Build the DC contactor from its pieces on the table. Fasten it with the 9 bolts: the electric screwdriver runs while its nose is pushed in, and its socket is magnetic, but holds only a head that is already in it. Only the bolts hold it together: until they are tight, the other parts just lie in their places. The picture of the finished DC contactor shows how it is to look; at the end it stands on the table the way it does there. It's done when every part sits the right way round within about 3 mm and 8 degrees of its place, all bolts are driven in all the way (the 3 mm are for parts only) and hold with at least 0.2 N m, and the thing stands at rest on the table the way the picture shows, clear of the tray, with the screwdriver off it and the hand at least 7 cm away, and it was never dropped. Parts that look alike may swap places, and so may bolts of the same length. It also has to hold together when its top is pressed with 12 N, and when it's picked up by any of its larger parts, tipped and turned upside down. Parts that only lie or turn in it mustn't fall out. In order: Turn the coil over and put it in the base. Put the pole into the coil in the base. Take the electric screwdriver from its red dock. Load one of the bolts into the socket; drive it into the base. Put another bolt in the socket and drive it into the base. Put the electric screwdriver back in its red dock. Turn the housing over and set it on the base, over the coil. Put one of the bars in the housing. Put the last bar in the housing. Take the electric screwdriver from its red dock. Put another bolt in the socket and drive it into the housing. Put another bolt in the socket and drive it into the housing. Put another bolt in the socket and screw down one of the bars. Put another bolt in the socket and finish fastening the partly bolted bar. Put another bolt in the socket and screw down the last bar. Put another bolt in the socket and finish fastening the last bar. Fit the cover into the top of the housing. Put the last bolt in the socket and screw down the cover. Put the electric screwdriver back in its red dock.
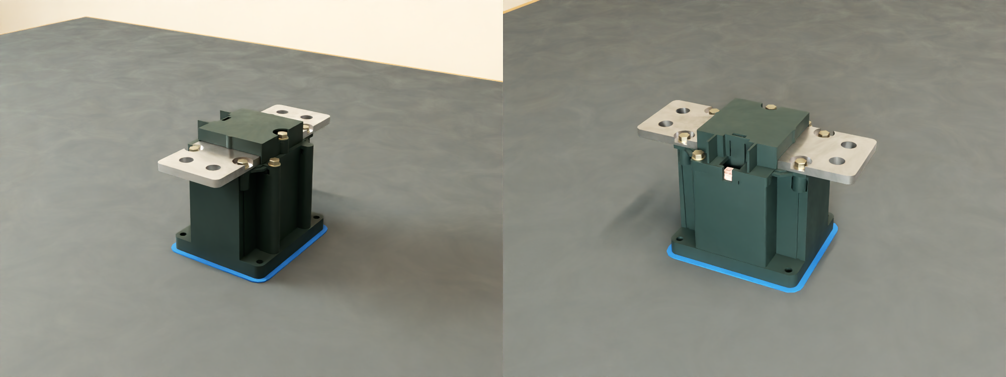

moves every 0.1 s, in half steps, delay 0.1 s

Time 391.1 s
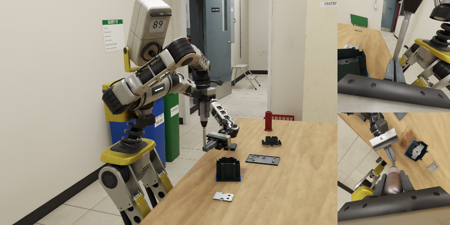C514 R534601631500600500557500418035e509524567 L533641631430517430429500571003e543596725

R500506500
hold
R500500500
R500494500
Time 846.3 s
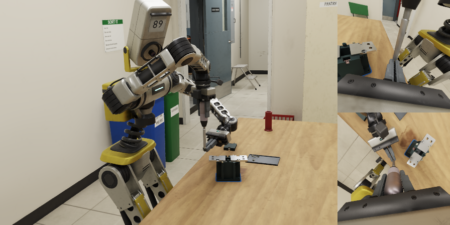C514 R534601631499600500558501418035e510524567 L534641631434533432429504571003e541594728

hold
hold
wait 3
R499504501
R499498501
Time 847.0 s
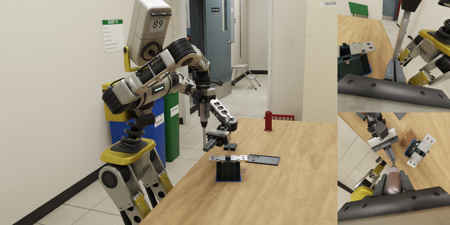C514 R534602631499600500558501418035e510524567 L534641631434533432429504571003e541594728

R500496500
R499498499
hold
hold
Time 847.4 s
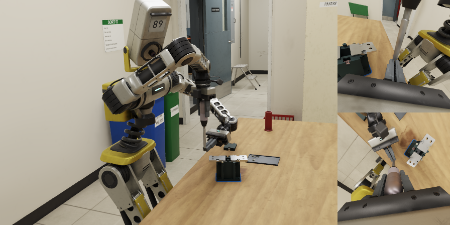C514 R534601631499600500558500418035e509524567 L534641631434532432429504571003e541594728

hold
hold
hold
hold
hold
hold
hold
hold
R500502500
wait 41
R500500500
R500494500
R500488500
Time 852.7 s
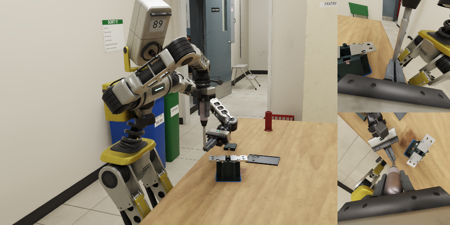C514 R534601631499600500558500418035e509524567 L534641631434532432429504571003e541594728

R500484500
R501484501
hold
hold
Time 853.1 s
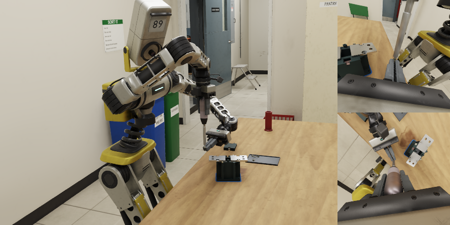C514 R534598631499600500558500418035e509523567 L534640631434532432429504571003e541594728

hold
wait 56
R500502500
R499508499e497498503
R499510499
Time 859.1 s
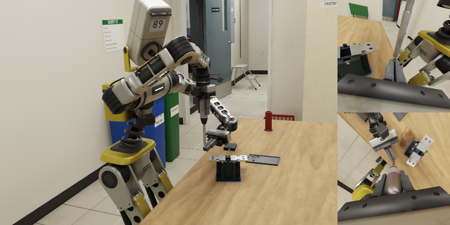C514 R534598631499600500558500418035e509523567 L534640631434532432429504571003e541594728

R500508500
R500506500
R500506500
R500506500
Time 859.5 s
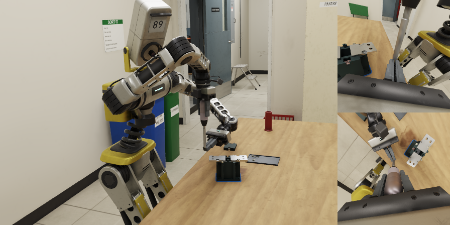C514 R534600631499600500558500418035e509523567 L534640631434532432429504571003e541594728

R500508500
R500510500
R500510500
R500510500
